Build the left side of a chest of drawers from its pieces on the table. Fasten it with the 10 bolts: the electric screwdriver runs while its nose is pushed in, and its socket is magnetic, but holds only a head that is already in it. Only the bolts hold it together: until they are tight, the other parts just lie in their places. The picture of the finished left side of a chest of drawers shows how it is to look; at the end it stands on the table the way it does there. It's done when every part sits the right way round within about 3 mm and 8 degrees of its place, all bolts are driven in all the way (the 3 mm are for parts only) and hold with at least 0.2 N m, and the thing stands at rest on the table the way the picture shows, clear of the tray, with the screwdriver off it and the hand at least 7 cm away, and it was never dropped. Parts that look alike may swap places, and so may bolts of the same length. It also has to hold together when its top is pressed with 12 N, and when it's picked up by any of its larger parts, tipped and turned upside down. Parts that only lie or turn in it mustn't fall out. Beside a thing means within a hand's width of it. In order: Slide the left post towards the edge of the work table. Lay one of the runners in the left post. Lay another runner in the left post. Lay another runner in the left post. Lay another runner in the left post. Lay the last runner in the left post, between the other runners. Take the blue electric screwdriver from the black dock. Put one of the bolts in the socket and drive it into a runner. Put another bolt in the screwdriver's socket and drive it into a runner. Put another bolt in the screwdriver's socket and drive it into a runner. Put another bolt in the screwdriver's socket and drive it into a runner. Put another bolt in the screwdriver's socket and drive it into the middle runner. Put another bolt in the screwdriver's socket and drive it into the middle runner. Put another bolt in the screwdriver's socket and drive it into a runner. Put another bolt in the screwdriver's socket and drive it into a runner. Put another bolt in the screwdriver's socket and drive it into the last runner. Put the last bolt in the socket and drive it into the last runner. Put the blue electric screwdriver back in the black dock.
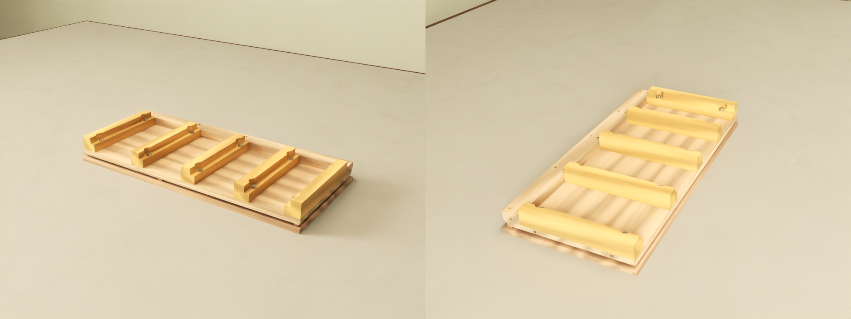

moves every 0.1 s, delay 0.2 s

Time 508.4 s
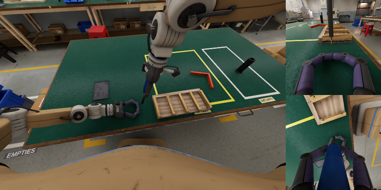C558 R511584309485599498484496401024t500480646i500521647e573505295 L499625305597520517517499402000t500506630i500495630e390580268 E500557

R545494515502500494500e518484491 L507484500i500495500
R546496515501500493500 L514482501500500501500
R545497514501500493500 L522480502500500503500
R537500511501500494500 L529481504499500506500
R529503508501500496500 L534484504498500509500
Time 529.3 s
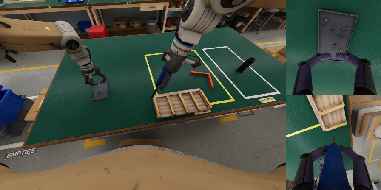C558 R518578311478597497483493402024t500480646i500521647e583504293 L434620343500600506406502465009t500513630i500487631e410525297 E500557

R476501491501499498500
R484507494
R491513496t500527487
R497515497
R500515498500501500500
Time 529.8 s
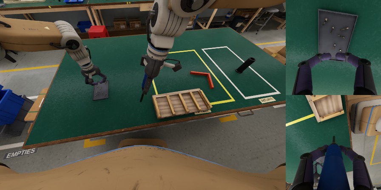C558 R505580307482598497484494401024t500480646i500521647e570504294 L434620343500600506407502465009t500513630i500487631e410525297 E500557

R501512497
R501508498
R502504498
R502501499
hold
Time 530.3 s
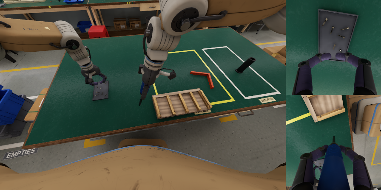C558 R504588306482598497483494402024t500480646i500521647e569508296 L434620343500600506407502465009t500513630i500487631e410525297 E500557

hold
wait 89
L500501498500500499500
L500504497499498498500
L501509496499496497500
L501513496499495496500
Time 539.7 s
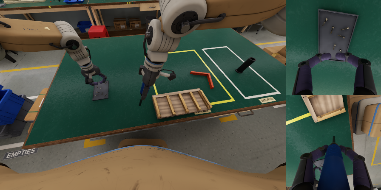C558 R504588306482598497483494402024t500480646i500521647e569509296 L434621343501600506407503464009t500513630i500487631e409526297 E500557

L500513496499496497500
L500511496499497498500
L501507497
L501504498
L501500499500500500500
